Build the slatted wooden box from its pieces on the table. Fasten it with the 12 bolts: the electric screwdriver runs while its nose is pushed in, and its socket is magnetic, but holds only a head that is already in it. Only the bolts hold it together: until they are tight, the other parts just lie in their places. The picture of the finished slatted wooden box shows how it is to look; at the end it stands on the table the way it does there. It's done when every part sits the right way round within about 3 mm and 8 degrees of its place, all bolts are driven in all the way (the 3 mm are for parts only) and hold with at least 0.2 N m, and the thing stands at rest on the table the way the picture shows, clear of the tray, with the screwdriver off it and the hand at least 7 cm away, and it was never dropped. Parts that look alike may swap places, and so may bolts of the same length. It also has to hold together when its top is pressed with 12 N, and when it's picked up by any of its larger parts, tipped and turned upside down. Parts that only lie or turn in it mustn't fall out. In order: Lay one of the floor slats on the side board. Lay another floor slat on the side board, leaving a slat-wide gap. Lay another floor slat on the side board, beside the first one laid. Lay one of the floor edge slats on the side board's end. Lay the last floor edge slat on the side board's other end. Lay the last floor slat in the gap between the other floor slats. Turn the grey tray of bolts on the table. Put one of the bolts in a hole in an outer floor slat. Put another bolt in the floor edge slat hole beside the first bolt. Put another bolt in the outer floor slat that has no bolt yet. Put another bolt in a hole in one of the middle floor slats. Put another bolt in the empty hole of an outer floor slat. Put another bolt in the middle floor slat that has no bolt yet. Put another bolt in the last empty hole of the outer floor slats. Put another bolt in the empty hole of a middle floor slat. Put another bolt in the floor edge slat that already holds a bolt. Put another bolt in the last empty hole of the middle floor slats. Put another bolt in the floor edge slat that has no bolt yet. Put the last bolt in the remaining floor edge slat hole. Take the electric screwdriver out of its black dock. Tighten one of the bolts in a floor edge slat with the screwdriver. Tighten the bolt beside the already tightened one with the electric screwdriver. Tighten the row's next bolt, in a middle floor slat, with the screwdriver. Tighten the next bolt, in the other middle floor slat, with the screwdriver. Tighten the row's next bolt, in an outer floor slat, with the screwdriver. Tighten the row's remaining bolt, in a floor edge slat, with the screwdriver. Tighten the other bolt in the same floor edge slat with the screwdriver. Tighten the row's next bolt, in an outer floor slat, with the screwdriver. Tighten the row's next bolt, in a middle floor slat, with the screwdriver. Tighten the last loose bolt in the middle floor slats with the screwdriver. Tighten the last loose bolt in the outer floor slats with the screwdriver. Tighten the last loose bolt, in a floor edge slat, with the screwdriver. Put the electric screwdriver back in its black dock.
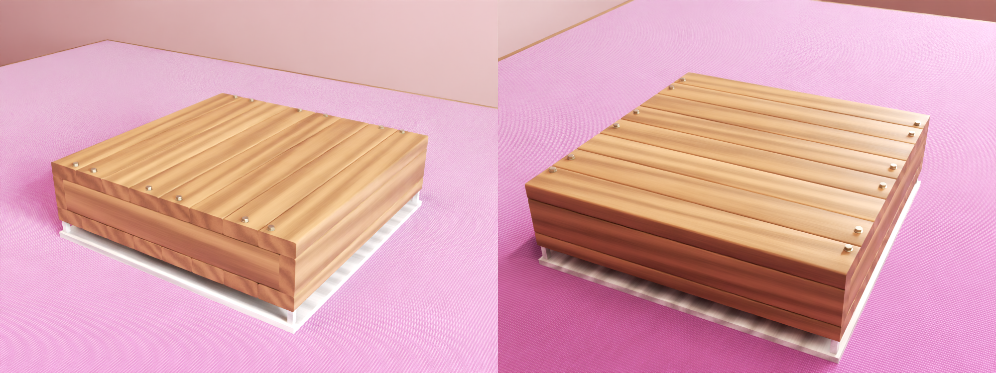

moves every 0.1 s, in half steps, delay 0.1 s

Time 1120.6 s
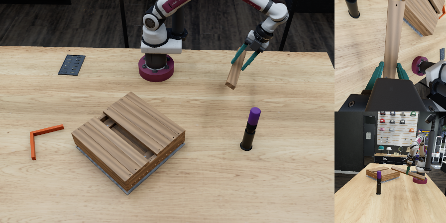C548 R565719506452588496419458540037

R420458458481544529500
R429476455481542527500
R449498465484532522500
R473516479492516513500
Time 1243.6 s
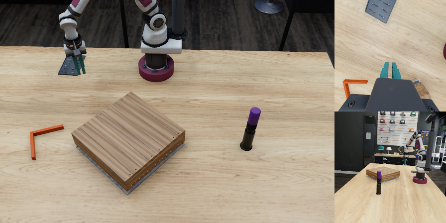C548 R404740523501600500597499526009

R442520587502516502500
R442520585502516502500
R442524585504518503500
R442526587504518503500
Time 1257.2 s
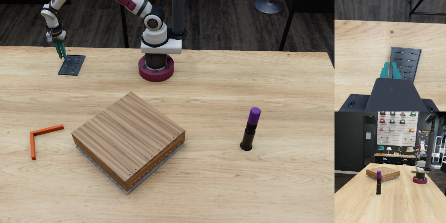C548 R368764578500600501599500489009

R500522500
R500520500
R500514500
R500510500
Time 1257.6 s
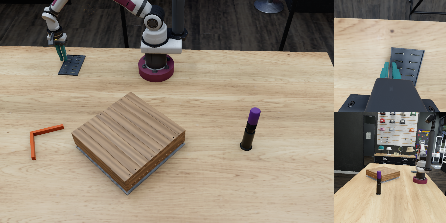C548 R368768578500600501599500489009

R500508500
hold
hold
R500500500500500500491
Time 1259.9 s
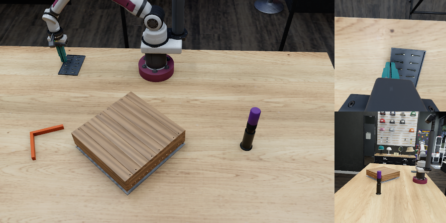C548 R368769578500600501599500489003

R497500491500488500500
R497498485500484502500
R495498481500478500500
R496498477498474500500
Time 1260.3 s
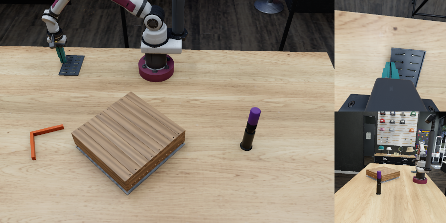C548 R368769576500600502600500497003

R496498475498470500500
R497498473500468500500
R499498471498468500500
R501498470498468500500
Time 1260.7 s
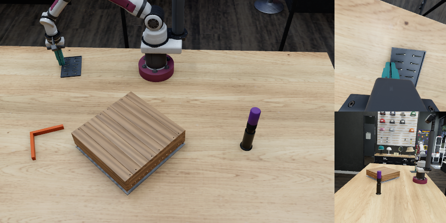C548 R367769571500600502598499518003

R503498472498468500500
R505498472498468500500
R505498472498468500500
R506498475500466500500
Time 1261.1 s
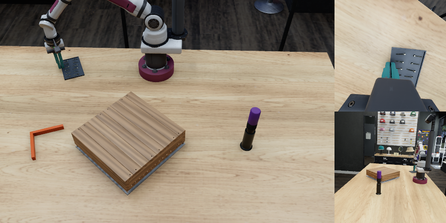C548 R367769565500600501592500539003

R508498475500468500500
R510498475500468500500
R510498477500468500500
R512498478500468498500
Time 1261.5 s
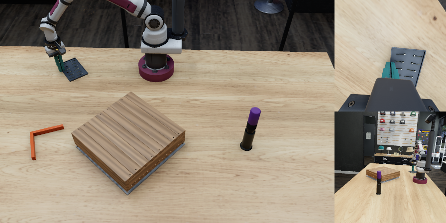C548 R369769559499600501580500560003

R514498478500468498500
R514498478498468500500
R516498478498468500500
R518498479500470498500
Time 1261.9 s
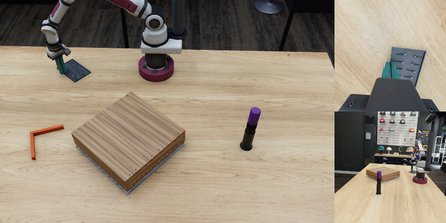C548 R372769555499600501565500576003

R517498483501472496500
R515498486498476498500
R512500490498480500500
R509500494500486500500
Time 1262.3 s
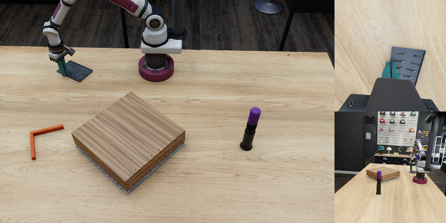C548 R375769551500600501550500587003

R505500495500490500514
R503500496500494500506
hold
hold
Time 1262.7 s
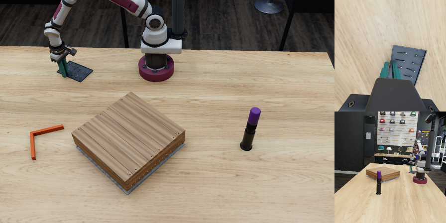C548 R376769550499600501545499589009

hold
hold
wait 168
R502490500
R502476500500498498500
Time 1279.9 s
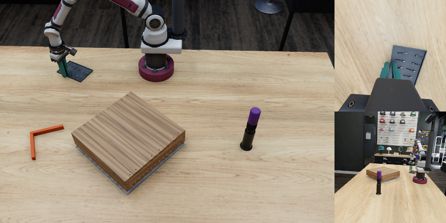C548 R376769550499600501544500590009

R508472501503486492500
R516478501507468485500
R522486502508456479500
R524490504508452475500
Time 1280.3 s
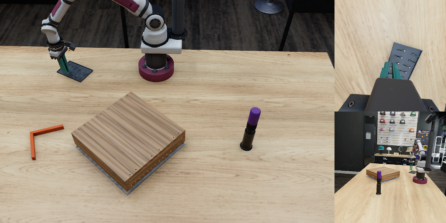C548 R379764550506600505529494595009

R525494506511450473500
R525496508511450471500
R525496508509450469500
R525496508509452469500
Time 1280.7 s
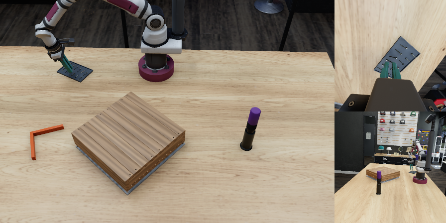C548 R384762552522596517490485598009

R523494508509452469500
R523494510510452467500
R525496510508454465500
R525498510509456463500
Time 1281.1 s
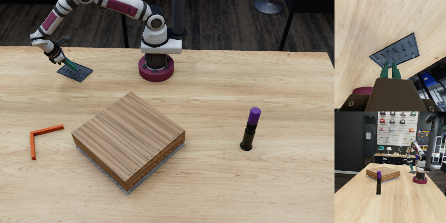C548 R389761554535587534452485587009

R521500508508460465500
R519502507508466467500
R515508505506474475500
R510512504505484485500
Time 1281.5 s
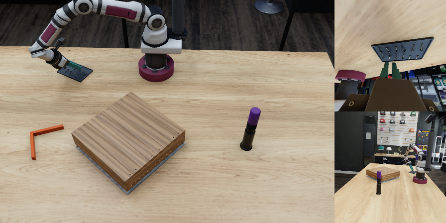C548 R394761556544574550428496569009

R504510501501492492500
hold
hold
R500500500500500500500
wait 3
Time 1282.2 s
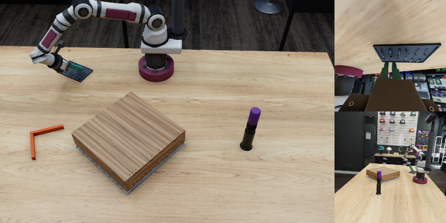C548 R395763556545571554424500565009

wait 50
R500502500
R500512500
R500518500
R500518502
R502514502
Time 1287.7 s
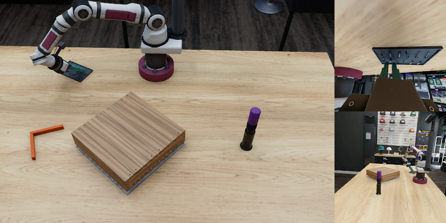C548 R395765556545571554424500565009

R502512500
R500510498
hold
hold
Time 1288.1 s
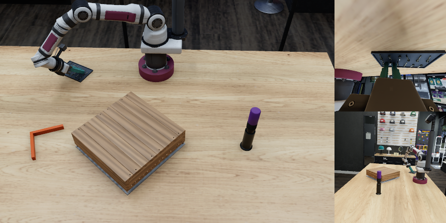C548 R395768556545571554424500565009

R500500500500500500491
hold
hold
hold
hold
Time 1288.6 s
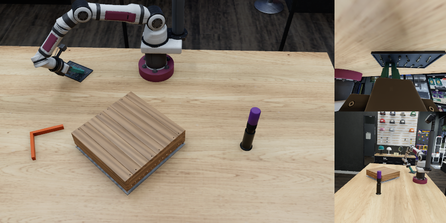C548 R395768556545571554424500565006

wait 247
R500496500
R500480498
R506464489496498499500
R518450467490494498500
R528444444482488497500
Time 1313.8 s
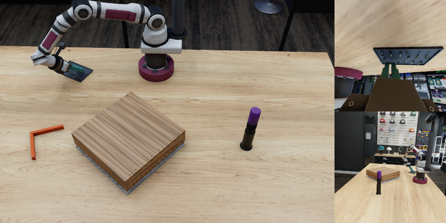C548 R395764555545572553423500564006

R537446427476484496500
R543454416472482495500
R547462409470482495500
R547466407470480495500
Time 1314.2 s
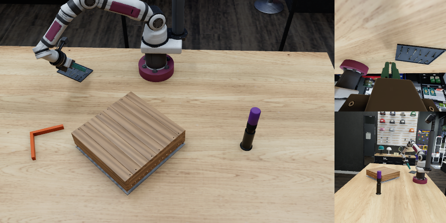C548 R403753540540579546416511554006

R547470405468478494500
R550472403468478494500
R550472401468480494500
R550474401468478494500
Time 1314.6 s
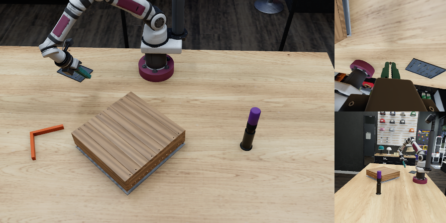C548 R413746520535587534409523535006

R548476401466476496500
R548478399466476496500
R550480399466478496500
R550480399466478496500
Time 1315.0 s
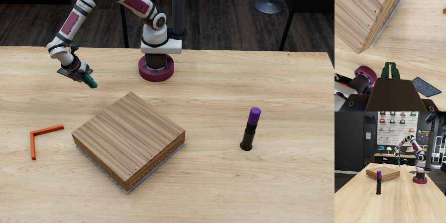C548 R424741499533592520406531513006

R550482399466476496500
R550484399466476496500
R551484397466476496500
R549486397466476498500
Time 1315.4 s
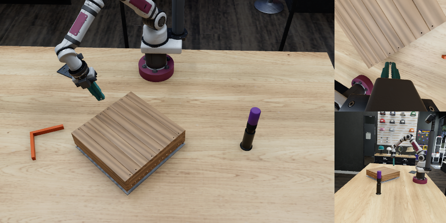C548 R434737478532595504406533488006

R549486397466478498500
R548488399466478496500
R549490397466478496500
R551492397466478498500
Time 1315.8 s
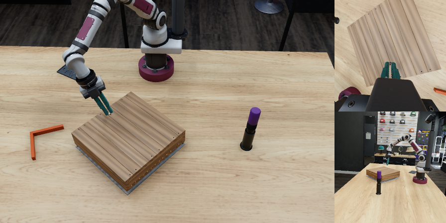C548 R445734456535593488411529465006

R551496397466478498500
R551498397466478498500
R551500395466480496500
R549502395466480496500
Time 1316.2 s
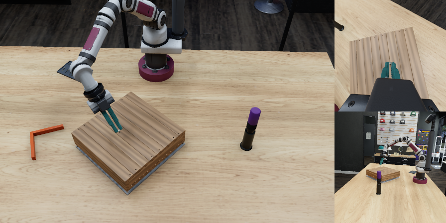C548 R456733434539588474419520444006

R549508397466482498500
R545516406468484498500
R538526425474488497500
R525532448482492497500
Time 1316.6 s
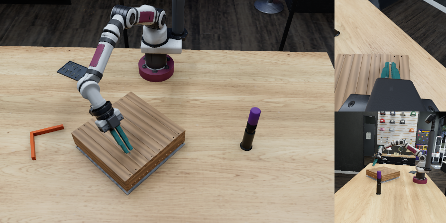C548 R466735413545580462429507430006

R513530472490496498500
R504524489
hold
R500504500
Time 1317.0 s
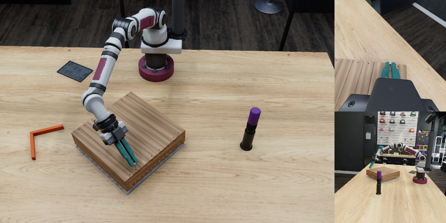C548 R470741406548577457432502427006

hold
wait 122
R500502500
R500506500
R500508498
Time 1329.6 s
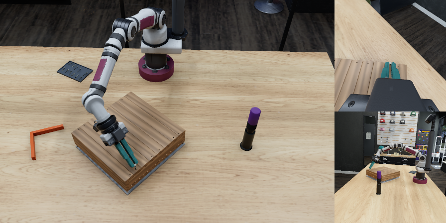C548 R470742406548577457432502427006

R500506498
R500504500
hold
R498502500
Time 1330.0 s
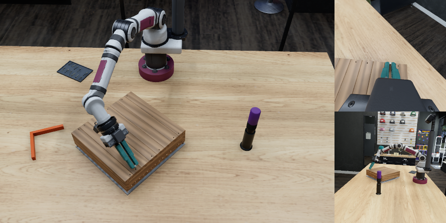C548 R470743406548577457432502427006

hold
R500504500
hold
hold
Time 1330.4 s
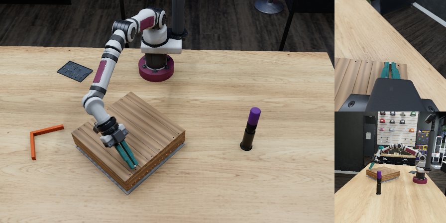C548 R470743406548577457432502427006

R500502500
R500504500
R500506500
R500508500
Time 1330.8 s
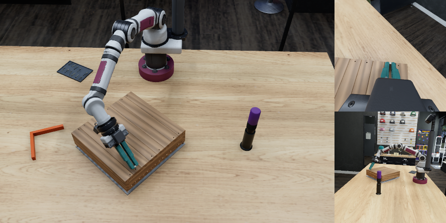C548 R470744406548577457432502427006

R500508500
R500506500
hold
hold
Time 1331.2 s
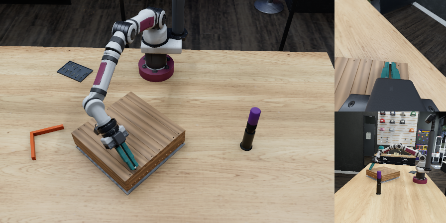C548 R470746406548577457432502427006

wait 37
R500500500500500500514
R500500500500500500506
hold
hold
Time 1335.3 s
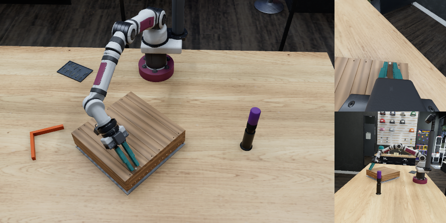C548 R470746406548577457432502427012

hold
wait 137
R500488500
R500472502
R488462520504502501500
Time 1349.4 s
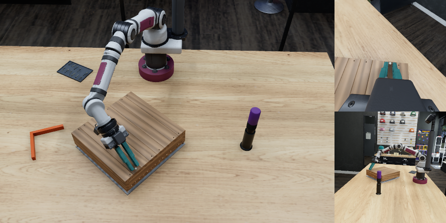C548 R470745406548577457432502427012

R472460546512506502500
R458470568520510503500
R451484583524512504500
R445494592528512505500
